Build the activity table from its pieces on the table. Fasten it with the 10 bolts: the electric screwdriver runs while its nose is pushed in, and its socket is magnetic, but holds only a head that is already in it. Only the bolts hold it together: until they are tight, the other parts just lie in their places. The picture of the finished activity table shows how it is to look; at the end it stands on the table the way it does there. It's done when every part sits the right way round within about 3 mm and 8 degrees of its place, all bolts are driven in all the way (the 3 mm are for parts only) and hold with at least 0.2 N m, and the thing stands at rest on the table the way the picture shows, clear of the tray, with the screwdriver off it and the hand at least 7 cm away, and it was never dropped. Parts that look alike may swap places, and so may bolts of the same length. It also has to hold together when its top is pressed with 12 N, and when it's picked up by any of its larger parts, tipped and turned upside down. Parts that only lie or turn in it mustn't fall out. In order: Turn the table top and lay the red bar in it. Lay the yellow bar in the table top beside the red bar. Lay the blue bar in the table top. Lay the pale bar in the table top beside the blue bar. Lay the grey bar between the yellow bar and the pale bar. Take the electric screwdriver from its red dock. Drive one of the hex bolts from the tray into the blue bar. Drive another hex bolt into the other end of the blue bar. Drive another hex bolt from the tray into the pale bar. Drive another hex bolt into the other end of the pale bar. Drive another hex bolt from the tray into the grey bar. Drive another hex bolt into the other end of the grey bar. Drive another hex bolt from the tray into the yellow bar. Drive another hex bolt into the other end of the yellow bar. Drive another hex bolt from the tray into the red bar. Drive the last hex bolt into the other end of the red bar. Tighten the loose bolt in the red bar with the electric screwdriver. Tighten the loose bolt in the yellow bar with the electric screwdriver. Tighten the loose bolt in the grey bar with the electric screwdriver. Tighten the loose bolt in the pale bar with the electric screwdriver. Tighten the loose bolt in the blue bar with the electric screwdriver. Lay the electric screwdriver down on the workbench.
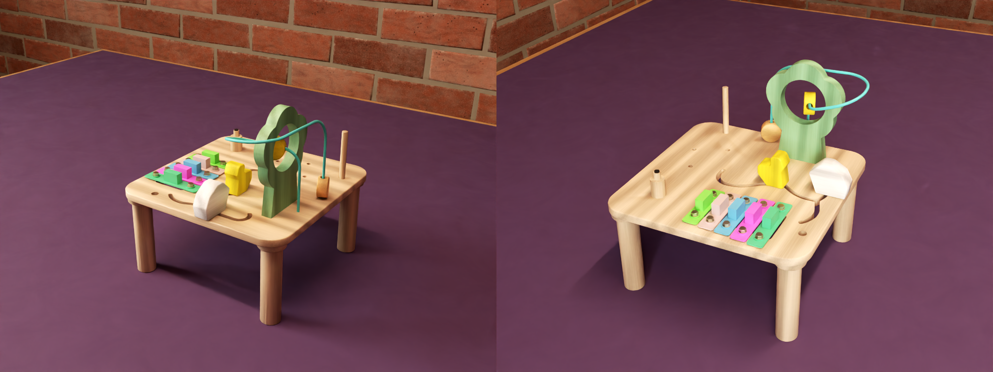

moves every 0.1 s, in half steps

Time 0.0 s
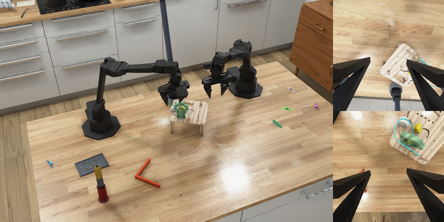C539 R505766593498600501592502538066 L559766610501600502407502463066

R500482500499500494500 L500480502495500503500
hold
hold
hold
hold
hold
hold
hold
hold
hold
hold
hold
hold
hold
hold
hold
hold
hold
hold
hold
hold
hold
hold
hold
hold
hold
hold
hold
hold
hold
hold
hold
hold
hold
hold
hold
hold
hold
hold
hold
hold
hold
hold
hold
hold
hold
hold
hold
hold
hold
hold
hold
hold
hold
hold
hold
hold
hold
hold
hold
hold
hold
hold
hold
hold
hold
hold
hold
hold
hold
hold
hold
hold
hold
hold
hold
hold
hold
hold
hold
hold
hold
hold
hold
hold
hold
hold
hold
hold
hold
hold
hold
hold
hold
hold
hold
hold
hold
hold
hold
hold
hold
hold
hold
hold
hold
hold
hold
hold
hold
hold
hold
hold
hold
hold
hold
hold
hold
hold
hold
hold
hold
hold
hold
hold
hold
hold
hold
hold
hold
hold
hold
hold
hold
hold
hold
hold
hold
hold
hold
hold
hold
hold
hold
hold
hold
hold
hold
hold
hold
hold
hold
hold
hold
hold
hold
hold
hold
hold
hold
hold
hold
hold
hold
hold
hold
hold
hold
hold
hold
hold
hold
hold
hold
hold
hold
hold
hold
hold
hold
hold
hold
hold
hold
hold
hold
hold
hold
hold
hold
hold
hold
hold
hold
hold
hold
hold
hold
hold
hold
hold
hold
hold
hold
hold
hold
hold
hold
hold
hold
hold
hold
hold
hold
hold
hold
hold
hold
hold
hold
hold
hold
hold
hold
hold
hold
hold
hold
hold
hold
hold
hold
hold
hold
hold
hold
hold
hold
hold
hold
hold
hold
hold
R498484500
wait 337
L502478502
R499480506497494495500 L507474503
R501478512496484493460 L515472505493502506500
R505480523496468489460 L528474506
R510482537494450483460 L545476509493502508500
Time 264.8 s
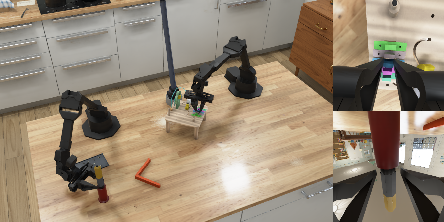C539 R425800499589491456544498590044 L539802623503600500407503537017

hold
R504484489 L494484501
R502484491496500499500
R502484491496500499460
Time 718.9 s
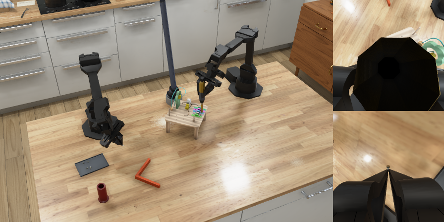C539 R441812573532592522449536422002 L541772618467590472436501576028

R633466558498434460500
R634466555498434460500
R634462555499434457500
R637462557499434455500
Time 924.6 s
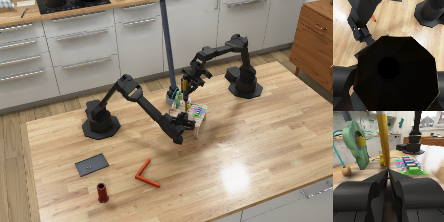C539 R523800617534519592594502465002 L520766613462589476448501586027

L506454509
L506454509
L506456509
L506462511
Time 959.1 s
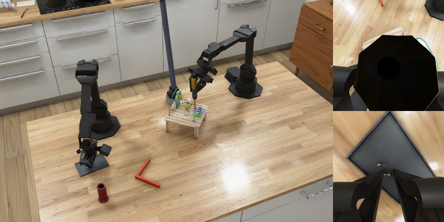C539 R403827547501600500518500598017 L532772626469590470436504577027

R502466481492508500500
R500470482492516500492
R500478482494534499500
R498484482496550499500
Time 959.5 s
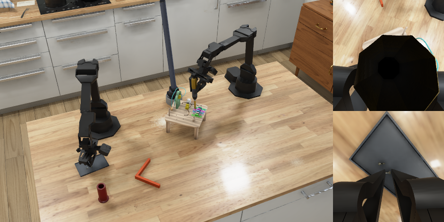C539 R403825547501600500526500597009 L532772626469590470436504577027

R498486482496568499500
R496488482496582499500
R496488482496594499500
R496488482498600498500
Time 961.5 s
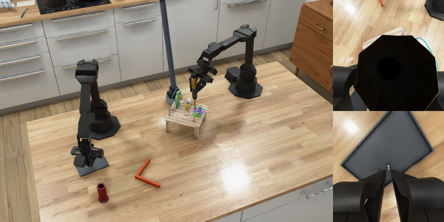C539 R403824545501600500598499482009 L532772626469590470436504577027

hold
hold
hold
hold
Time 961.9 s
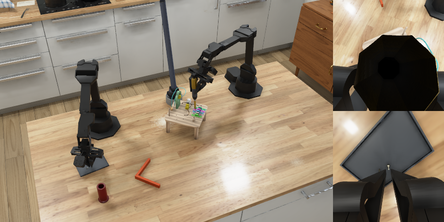C539 R403824544501600500598499482009 L532772626469590470436504577027

hold
hold
hold
hold
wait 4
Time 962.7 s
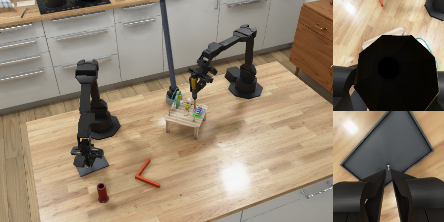C539 R403824544501600500598499482009 L532772626469590470436504577027

hold
hold
hold
hold
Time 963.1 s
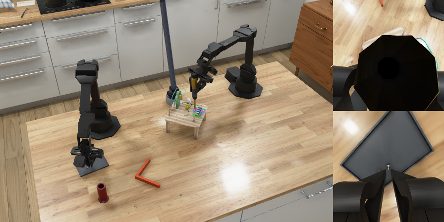C539 R403824544501600500598499482009 L532772626469590470436504577027

hold
hold
hold
hold
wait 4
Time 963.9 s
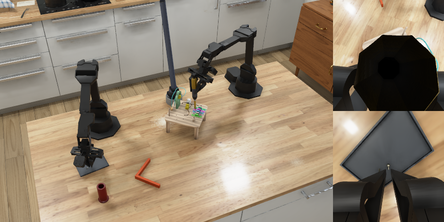C539 R403824544501600500598499482009 L532772626469590470436504577027

hold
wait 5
R499492488
R501496485
R502502489
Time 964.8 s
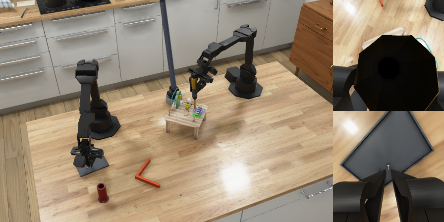C539 R403824544501600500598499482009 L532772626469590470436504577027

R503512493496502501500
R504514499
R505514503
R504510501
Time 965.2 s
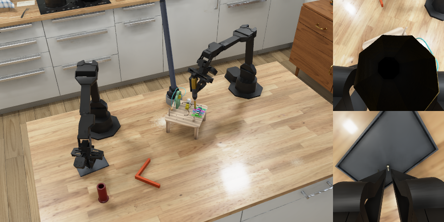C539 R403826544501600499598499481009 L532772626469590470436504577027

hold
hold
R504498497500500500491
hold
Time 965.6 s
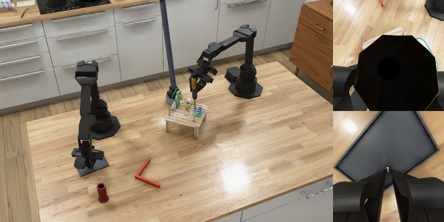C539 R403827544501600499598499481005 L532772626469590470436504577027

hold
R504498497
hold
hold
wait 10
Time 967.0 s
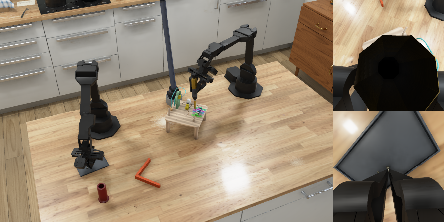C539 R403827544501600499598499481002 L532772626469590470436504577027

hold
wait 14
R503496495
R504484491496500499500
R503470485492500500500
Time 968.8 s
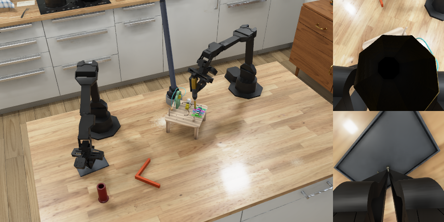C539 R403827544501600499598499481002 L532772626468590470436504577027

R503458483
R504448481
R512452489493502497500
R523460503497502496500
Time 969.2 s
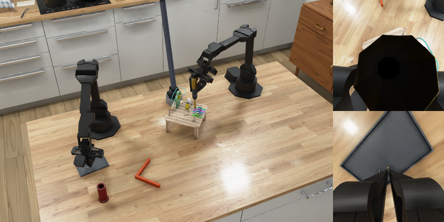C539 R403823545501600499598499481002 L532772626468590470436504577027

R542466516500504492500
R563468526501506487500
R586470539506508482500
R603470552510510478500
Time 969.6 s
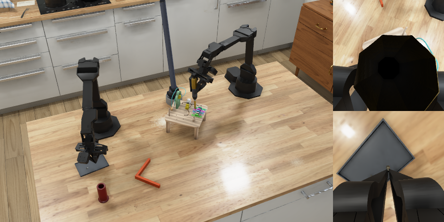C539 R411820549506600502597494478002 L532772626468590470436504577027

R615470562513510477500
R619470569515510474500
R624468572517510476500
R624466574521508475500
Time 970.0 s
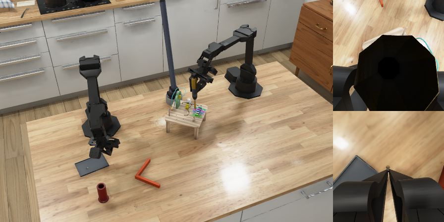C539 R429817559519598511594485471002 L532772626468590470436504577027

R627464569524508477500
R629464567524506477500
R631462567526506478500
R632460566526504478500
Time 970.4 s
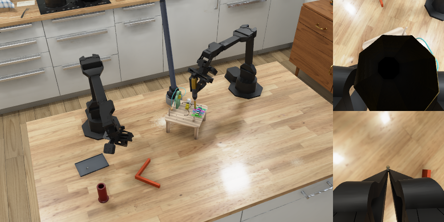C539 R448813571530592524591480464002 L532772626468590470436504577027

R632456564528502480500
R631456567531502481500
R631458567533500483500
R633460568534500485500
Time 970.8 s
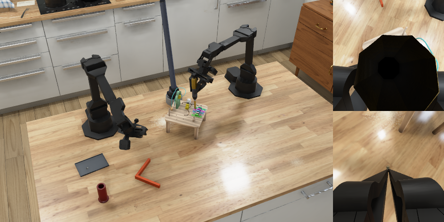C539 R467808582538584539589479459002 L532772626468590470436504577027

R633460570536498486500
R634458572536496488500
R632458572539494490500
R632458572539492490500
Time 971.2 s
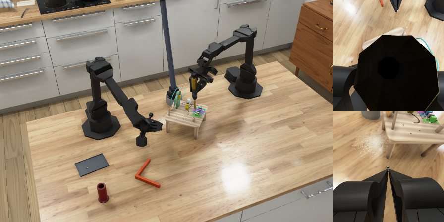C539 R486804594541572556588483456002 L532772626468590470436504577027

R630458573539492492500
R630456573540490494500
R626456574540488496500
R621456571538488496500
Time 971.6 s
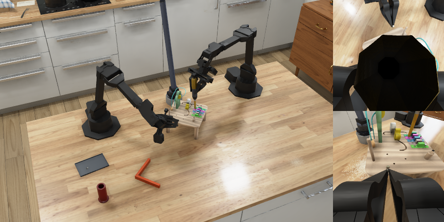C539 R505800605539557572590492458002 L532772626468590470436504577027

R609458563534488497500
R595460552530488498500
R572464540524490497500
R553470528516492497500
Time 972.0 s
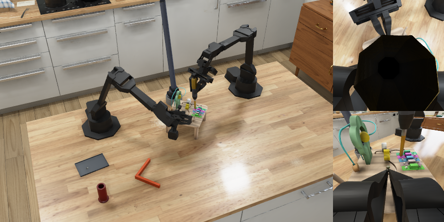C539 R519796614533544583593500463002 L532772626468590470436504577027

R530480518509496496500
R517492511505498497500
R510500508
R508506509
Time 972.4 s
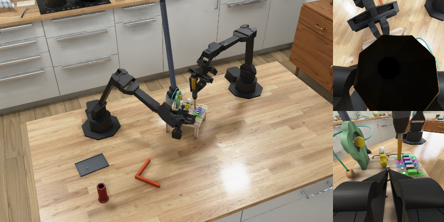C539 R522797616531541586593503464002 L532772626468590470436504577027

R508506511
R506506511
R504504509
R504500507
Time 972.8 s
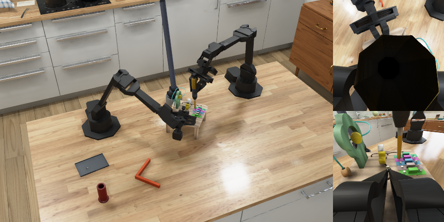C539 R523799617532541586593502465002 L532772626468590470436504577027

R504496507
hold
hold
hold
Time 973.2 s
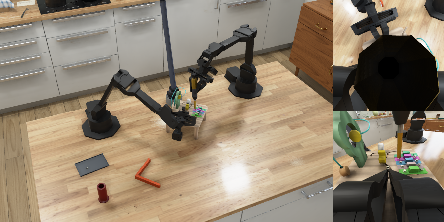C539 R523800617532541586593502465002 L532772626468590470436504577027

hold
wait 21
R503492504
R503496504 L505476497
R503500504 L505478497
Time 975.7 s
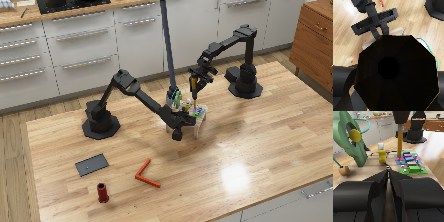C539 R523800617532541586594502465002 L532772626468590470436504577027

R503502504 L508482500
R502502502 L509488502
R500504498 L511496504
R497504496 L511502506
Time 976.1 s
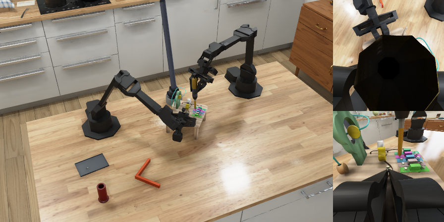C539 R523802617531541586594502465002 L532773626467589469436504577027

R497506495 L511506506
R497510495 L511510504
L511514504
L511516504
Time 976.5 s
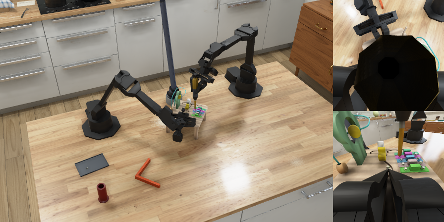C539 R523802617532539586594501465002 L533773627466588467436504577027

hold
L509514504
L506514507
L502514510
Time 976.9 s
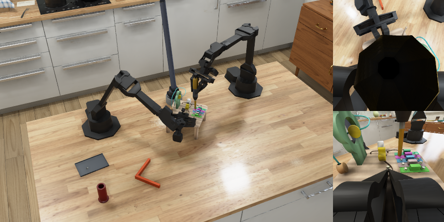C539 R523802617532539586594501465002 L533773627465588466436504577027

hold
L502514510
L502514510
hold
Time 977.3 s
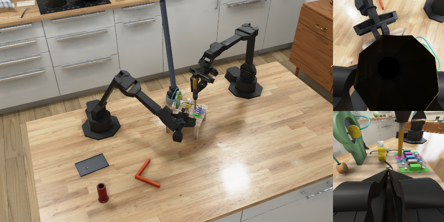C539 R523802617532539586594501465002 L533773627465587466436504576027

L502514510
hold
L502514510
hold
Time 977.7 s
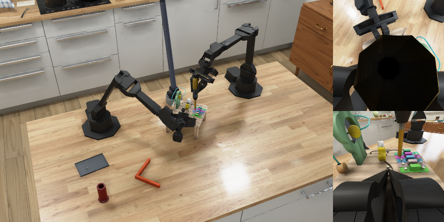C539 R523802617532539586594501465002 L533774627466587466436504576027

L502514510
hold
L504514509
hold
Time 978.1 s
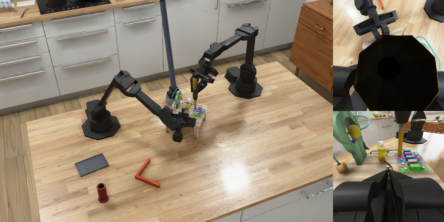C539 R523802617532539586594501465002 L533774627466587466436505576027

L504516509
hold
hold
hold
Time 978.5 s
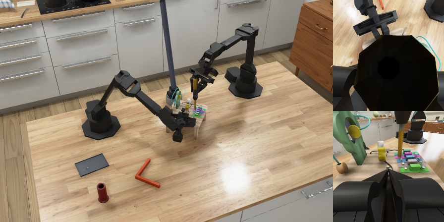C539 R523802617532539586594501465002 L533774627465587466436505576027

hold
hold
hold
hold
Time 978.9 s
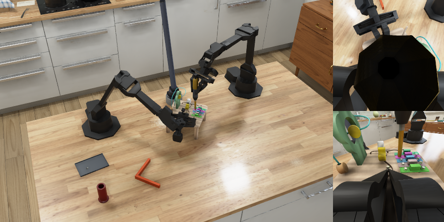C539 R523802617532539586594501465002 L533774627465587466435504576027

hold
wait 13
L502512508
L496504503
R497508495 L491492498
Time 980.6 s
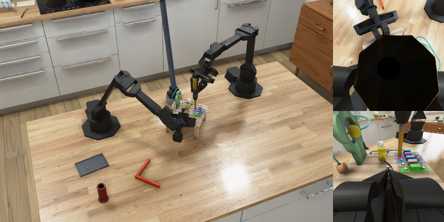C539 R523802617532539586594501465002 L533774627466588466435504576027

L486480493
L483470489
L481462488
L481454488
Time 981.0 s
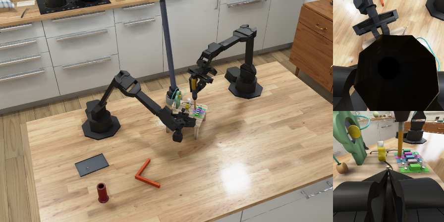C539 R523802617532539586594501465002 L532773626470590469435504576027

L486446491
L489440494
L489440494
R499502494 L489454494
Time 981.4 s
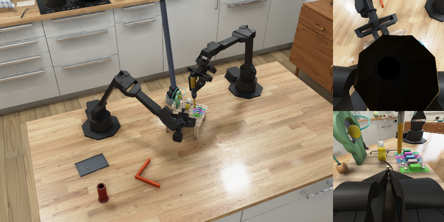C539 R523802617532539586594501465002 L531770625470590470436504576027

R504480497
R508462498498500500500
R509464494504500497500
R509466492511500492500
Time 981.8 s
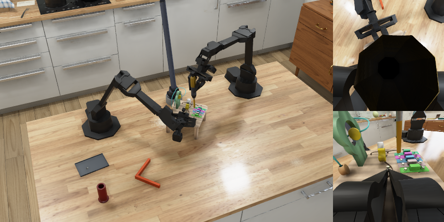C539 R523801617531539587594504465002 L531769624469590469435504576027

R509470492518500488500
R506476491522502487500
R504482491524502487500
R501484494522502487500
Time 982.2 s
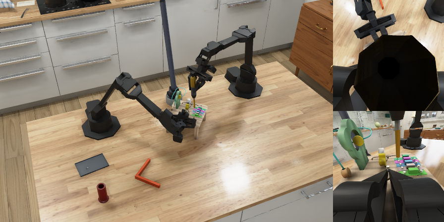C539 R523799617533527591594504465002 L531769624469590469435504576027

R499488496516502490500
R499488496
hold
hold
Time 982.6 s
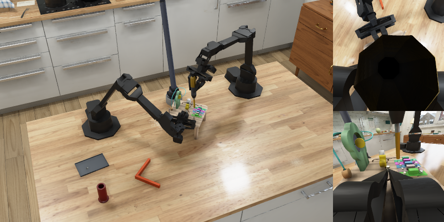C539 R523799617533522592594504465002 L531769624469590469436504576027

hold
hold
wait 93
L496470499
L495460497
